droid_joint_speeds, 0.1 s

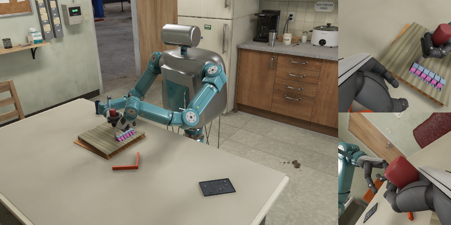R joints 32 22 -17 82 110 -71 13, 480 -79 170, -50 87 -2, 87 50 -8, 0, tips 35 65 102, 20 39 67, 6 38 66. L joints 65 13 -37 75 70 -99 34, 510 35 179, -66 -34 -68, -74 44 50, 14, tips 15 -26 124, 15 -68 125, 7 -44 74. Torso joints 267. Base. Camera 1224 1212 899, -58 -69 -43, -76 65 -3

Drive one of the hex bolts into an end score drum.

[0.02, 0.01, -0.08, -0.01, 0.03, 0.07, -0.02, 1.00, 0.000, 0.000, 0.000, 0.000, 0.000, 0.000, 0.000, 0.000, 0.000, 0.00, 0.00, 0.00, -0.01, 0.00, 0.00, -0.01, 0.85, 0.000, 0.000, 0.000, 0.000, 0.000, 0.000, 0.000, 0.000, 0.000, 0.001, 0.000, 0.000, 0.00]
